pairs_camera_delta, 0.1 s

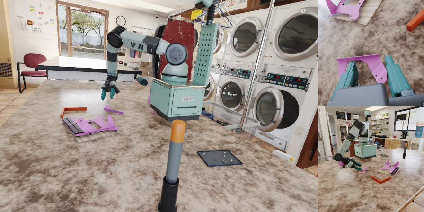R -339 -57 1136, 1 77 -64, -97 15 17, 50. Camera 371, 10 -95 -28

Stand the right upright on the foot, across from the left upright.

position x=+2 y=-1 z=-6 rotation rx=+6.0 ry=-13.1 rz=+5.6
